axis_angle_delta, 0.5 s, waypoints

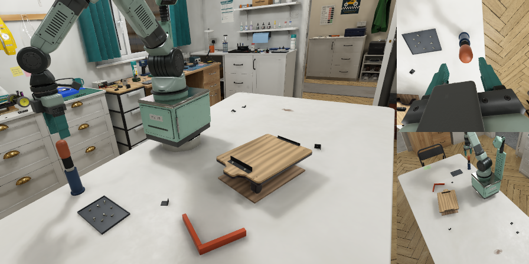R -75 -477 238, 0 -1 -100, -100 2 0, 62. Camera 717 -763 517, -57 71 -41, 80 59 -8

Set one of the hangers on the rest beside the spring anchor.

position: 10.4 3.4 -0.4; rotation: 0.03 0.00 1.00 10.3
